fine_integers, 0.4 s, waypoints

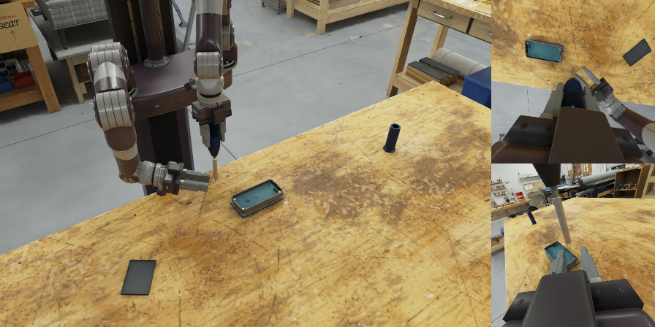R 414 -72 913, 55 81 -20, 82 -57 0, 30. L 430 -40 1078, 0 0 -100, 0 -100 0, 37. Base. Camera 1256 -453 1767, -65 41 -65, 53 85 0
41443,-7154,91301,-18203,-9568,-14909,2979,43004,-4013,107803,31389,-34,36,3701,0,0,0

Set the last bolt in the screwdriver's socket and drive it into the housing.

43094,-9860,90773,-20619,-11363,-12621,2979,42943,-3040,107810,31396,-34,48,2745,-8,-8,0
